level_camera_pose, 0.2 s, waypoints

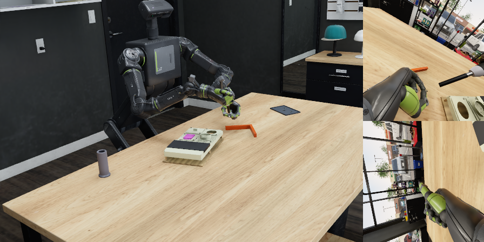R 221 476 1798, 94 -34 0, 22 61 -76, 0, tips 64 95 80, 22 32 66, 5 28 63, -11 27 62, -28 38 71. L 198 665 1955, -31 50 -81, -95 -19 24, 0, tips 17 -39 106, 19 -51 108, 7 -44 67, -10 -41 60, -22 -41 54. Base. Camera 731, -2 32 95, 100 6 0
R555619699594466500522561424000t500500500i500500500m500500500r500500500l500500500 L550666739469550419405481524000t500500500i500500500m500500500r500500500l500500500 B500500500

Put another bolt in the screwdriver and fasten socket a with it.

R556622703594465501524561424000t499501500i500503496m500505495r500503495l500500498 L550666739468550419405479525000t500497498i501502498
